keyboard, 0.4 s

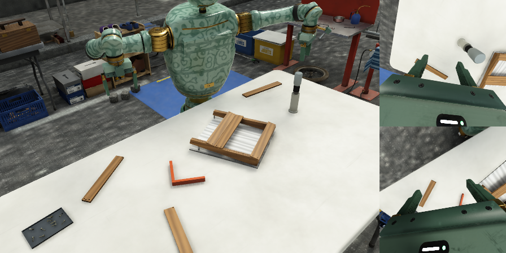R -323 606 1180, 0 100 0, 91 0 41, 110. L 536 633 1486, 0 100 0, -58 -1 -81, 70. Base. Camera 893, -3 57 82, 100 6 0

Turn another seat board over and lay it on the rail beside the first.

L> d30 f55 w23 q14
